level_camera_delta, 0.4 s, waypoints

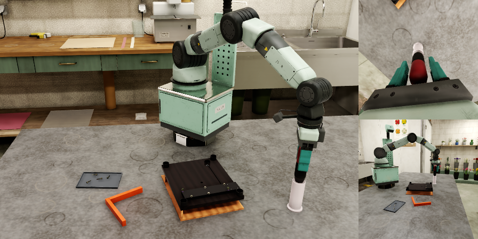R 373 539 907, 0 100 1, 24 -1 97, 54. Camera 712, 0 40 92, 100 0 0

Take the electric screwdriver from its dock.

R500511500
